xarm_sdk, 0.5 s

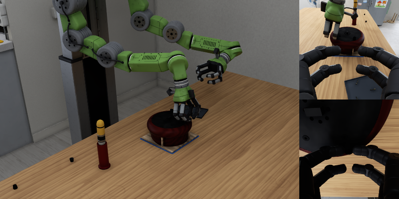R 601 -36 97, 26 -2 -97, 0 100 -2, 11, tips 19 -13 131, 18 13 130, -18 12 130, -18 -13 130. L 513 182 190, 1 -95 -31, -100 -1 0, 26, tips 18 21 131, 18 -21 131, -18 -20 130, -18 21 130. Base. Camera 1486 -1151 883, -64 64 -43, 72 69 -4
right.set_servo_cartesian([600.8, -36.2, 96.9, -178.7, 15.1, -179.8])
right.set_gripper_position(72)
right.move_thumb(18.7, -13.4, 130.7)
right.move_index(18.4, 13.3, 130.5)
right.move_middle(-18.4, 12.4, 130.0)
right.move_ring(-18.4, -12.9, 130.0)
left.set_servo_cartesian([512.8, 182.0, 189.9, 179.9, -72.2, -89.4])
left.set_gripper_position(175)
left.move_thumb(18.5, 21.1, 130.7)
left.move_index(18.4, -20.9, 130.7)
left.move_middle(-18.4, -20.5, 130.4)
left.move_ring(-18.4, 20.6, 130.4)
base.move(0.0, 0.0, 0.0)

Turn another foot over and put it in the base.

right.set_servo_cartesian([600.9, -36.3, 96.6, -178.7, 15.1, -179.8])
right.set_gripper_position(91)
right.move_thumb(18.7, -15.0, 130.6)
right.move_index(18.4, 15.7, 130.3)
right.move_middle(-18.4, 14.8, 129.9)
right.move_ring(-18.4, -15.2, 129.8)
left.set_servo_cartesian([513.1, 182.0, 189.8, 179.9, -72.1, -89.4])
left.set_gripper_position(176)
left.move_thumb(18.5, 20.5, 130.4)
left.move_index(18.4, -21.1, 130.6)
left.move_middle(-18.4, -20.3, 130.3)
left.move_ring(-18.4, 20.5, 130.5)
base.move(0.0, -0.1, 0.0)
